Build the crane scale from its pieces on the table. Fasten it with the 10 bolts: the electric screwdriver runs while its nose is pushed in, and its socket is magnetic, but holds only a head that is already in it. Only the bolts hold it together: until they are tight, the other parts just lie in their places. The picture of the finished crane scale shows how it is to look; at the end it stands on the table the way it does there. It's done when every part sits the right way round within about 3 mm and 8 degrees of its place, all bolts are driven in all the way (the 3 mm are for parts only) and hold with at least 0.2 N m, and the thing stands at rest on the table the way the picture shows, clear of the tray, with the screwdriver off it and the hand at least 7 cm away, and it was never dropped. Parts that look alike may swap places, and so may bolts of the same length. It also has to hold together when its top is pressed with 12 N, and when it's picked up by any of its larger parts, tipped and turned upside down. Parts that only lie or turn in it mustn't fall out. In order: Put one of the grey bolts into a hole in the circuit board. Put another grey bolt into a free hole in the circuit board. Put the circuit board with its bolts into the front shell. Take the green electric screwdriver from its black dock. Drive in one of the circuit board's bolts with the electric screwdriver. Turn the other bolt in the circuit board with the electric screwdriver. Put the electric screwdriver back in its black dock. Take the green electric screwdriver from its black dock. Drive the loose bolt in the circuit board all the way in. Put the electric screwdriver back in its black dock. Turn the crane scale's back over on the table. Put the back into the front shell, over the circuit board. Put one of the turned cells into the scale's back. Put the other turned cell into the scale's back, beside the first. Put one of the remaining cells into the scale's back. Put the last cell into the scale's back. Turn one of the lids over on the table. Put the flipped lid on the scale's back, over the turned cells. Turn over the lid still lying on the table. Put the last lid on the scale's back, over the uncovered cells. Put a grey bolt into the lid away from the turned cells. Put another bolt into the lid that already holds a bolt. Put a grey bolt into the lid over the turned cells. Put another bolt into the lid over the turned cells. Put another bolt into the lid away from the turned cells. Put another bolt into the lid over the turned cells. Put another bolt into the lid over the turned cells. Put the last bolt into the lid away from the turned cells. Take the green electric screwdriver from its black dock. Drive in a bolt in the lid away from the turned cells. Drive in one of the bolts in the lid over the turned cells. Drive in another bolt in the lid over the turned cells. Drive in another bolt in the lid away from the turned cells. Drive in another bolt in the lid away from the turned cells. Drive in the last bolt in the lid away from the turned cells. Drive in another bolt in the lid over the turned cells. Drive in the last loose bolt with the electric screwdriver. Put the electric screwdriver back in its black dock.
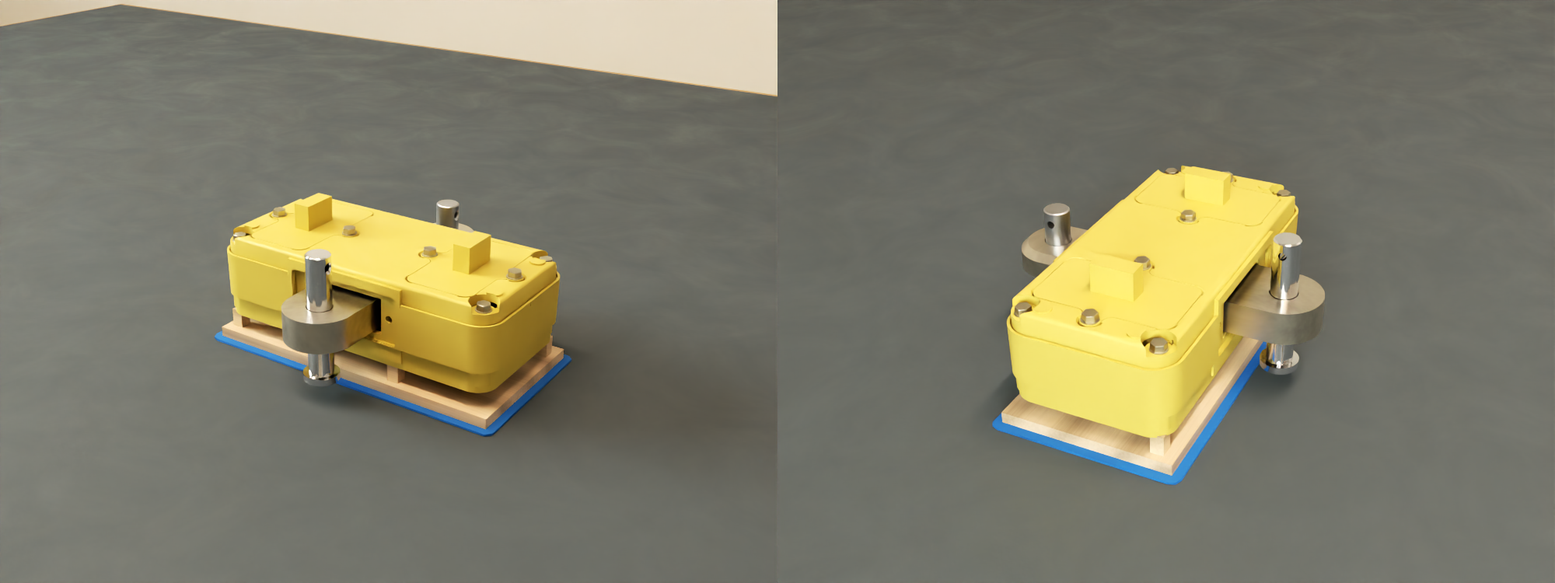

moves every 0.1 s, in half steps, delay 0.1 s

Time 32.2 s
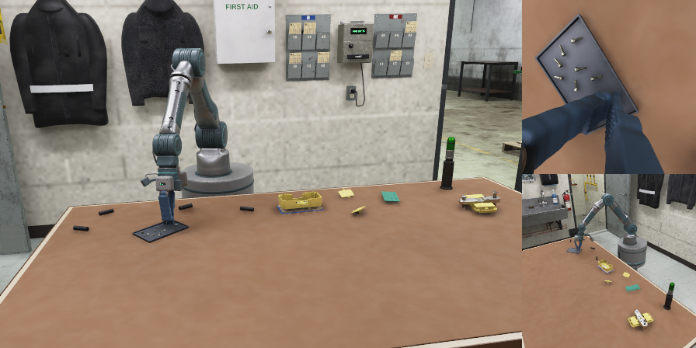C516 R420636573499597474504526597000e432511660

hold
R500498504
R500498504502500500500
R500498504504500500500
R500498504504500500500
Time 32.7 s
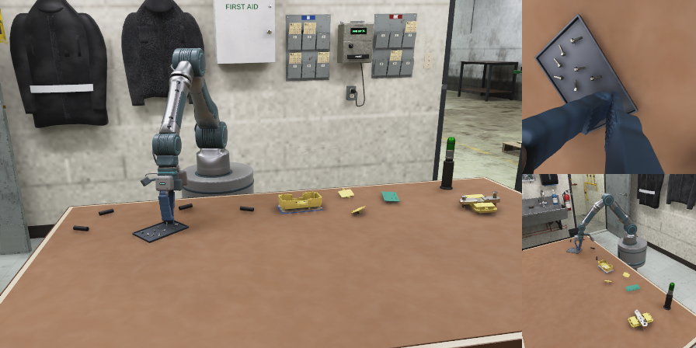C516 R420636573499597476504524597000e432511660

R502498504504500500500
R502496504
R500496504
R500496506500500500500
R500496506
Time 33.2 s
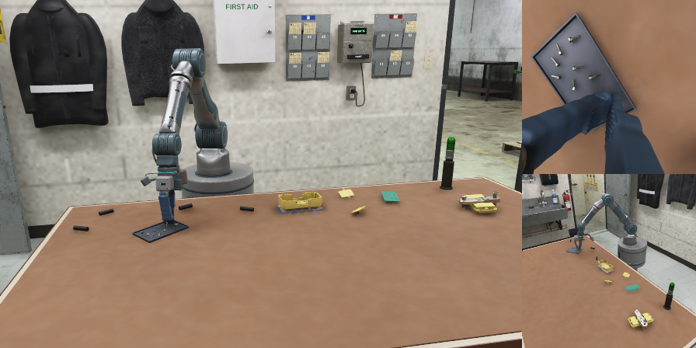C516 R420636574499598478504522597000e432511660

R500494506502500500500
R500490504506500498500
R500486502510500499500
R500484502514500499509
R502478504520500499500
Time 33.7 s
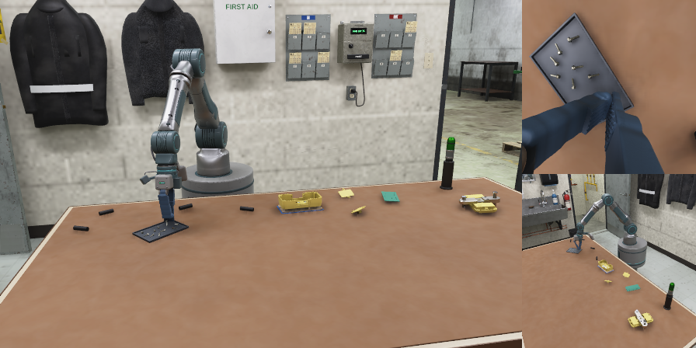C516 R420634575499599484504516599000e432511660

R500478504522500503500
R492486502523500511500
R484494501529502523508
R476494501540506544500
R474490503547510564500
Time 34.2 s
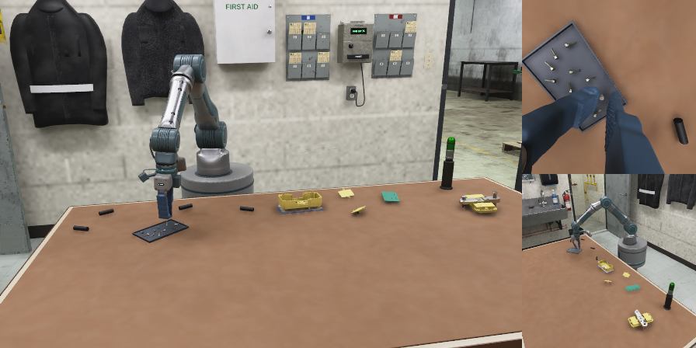C516 R418631575488599507505494600016e433516653

R480488503540512580500
R488488503527510592500
R494488506511508599500
R500492506499504596500
R502498506492498584500
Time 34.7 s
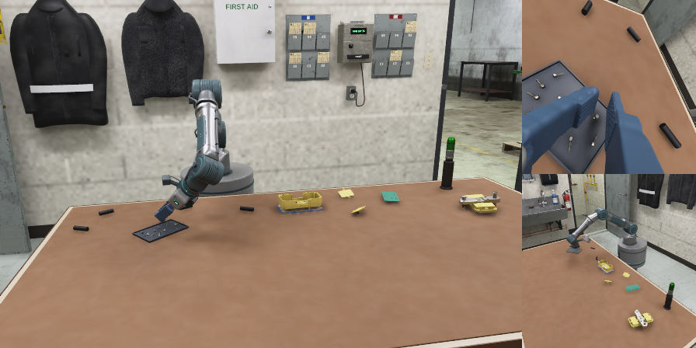C516 R414628575427560533528481594016e450537636

R502502504489496566500
R500504504492496540500
R500504504497498518500
hold
hold
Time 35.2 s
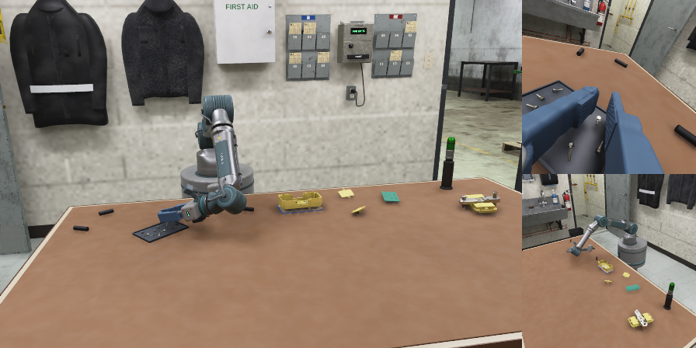C516 R415629576409528529530500595016e459551630

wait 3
R498498502
hold
hold
R500498502500500500496
R500500502
R498502502
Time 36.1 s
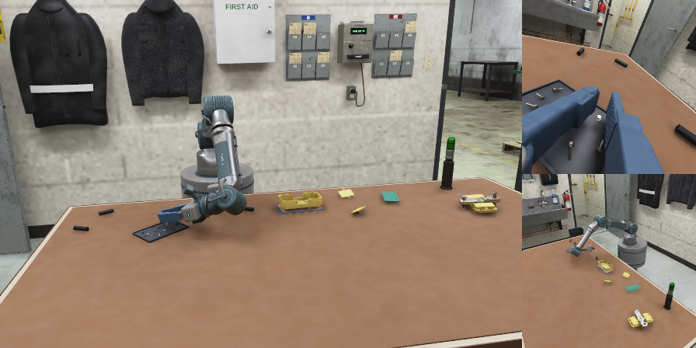C516 R415629576409528529530499595011e460551630

R496506500
R498506500
R498506500
hold
R498502502
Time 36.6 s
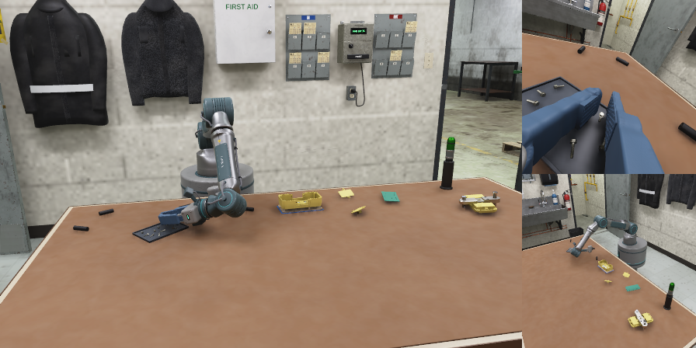C516 R415631575409528529530499595012e460553629

R500500502498500500497
hold
hold
R500498504500500500492
hold
